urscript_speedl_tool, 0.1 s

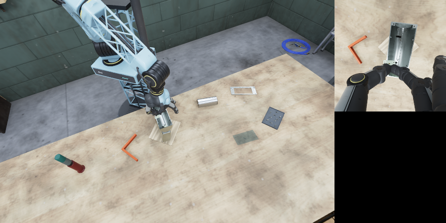R -120 702 483, -12 99 6, 92 9 38, 0, tips 0 -10 176, 30 105 172, 0 9 178, -30 95 176. Base. Camera 970, -8 82 56, 100 10 0

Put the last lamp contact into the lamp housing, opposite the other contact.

speedl(in_tool([0.027, 0.001, -0.006, 0.03, 0.01, 1.04]), a=5)
rq_move(255)
set_thumb([0.000, 0.000, 0.000])
set_index([0.000, 0.000, 0.000])
set_middle([0.000, 0.000, 0.000])
set_ring([0.000, 0.000, 0.000])
set_base([0.000, 0.000, 0.00])
